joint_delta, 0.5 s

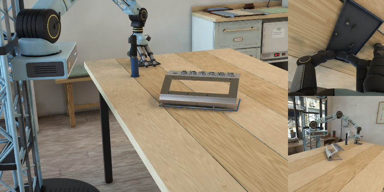R joints -70 64 -16 65 18 59 102, 456 726 9, -6 -8 -100, 64 -77 2, 0, tips 0 -13 157, 30 115 164, 0 10 160, -30 116 165. Torso joints 465. Camera 408 -1680 579, 3 95 -31, 100 -4 -3

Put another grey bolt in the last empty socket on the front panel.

R363463384637463312765500t500500499i500499501m500499499r500499501
